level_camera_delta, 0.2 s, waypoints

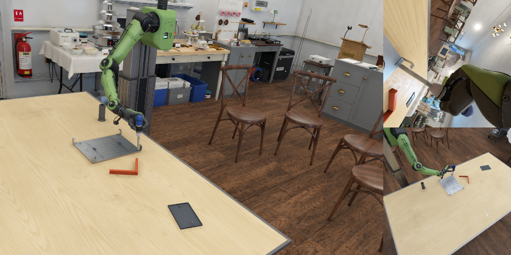R -163 750 1599, 27 14 -95, 96 -4 27, 25, tips 16 28 123, 23 69 125, 6 69 125, -10 43 56. Base. Camera 1657, 6 40 91, 99 -15 0

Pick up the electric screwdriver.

R499499504497498499485t501525491i498487496m499488496r500500500 B500500500
